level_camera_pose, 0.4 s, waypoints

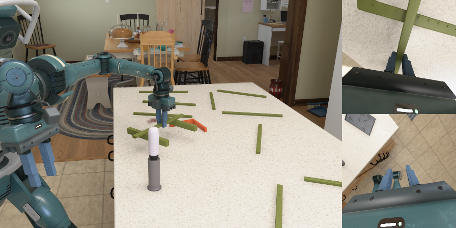R -262 360 624, 16 99 -6, -36 0 -93, 36. L -38 533 1354, 0 100 0, 78 0 -62, 17. Base. Camera 622, 0 34 94, 100 0 0
R435590406516599494464500407036 L491633589500600500578500438017 B500500500

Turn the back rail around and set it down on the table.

R434590406516599494464500407036 L483634592500600499536499407000
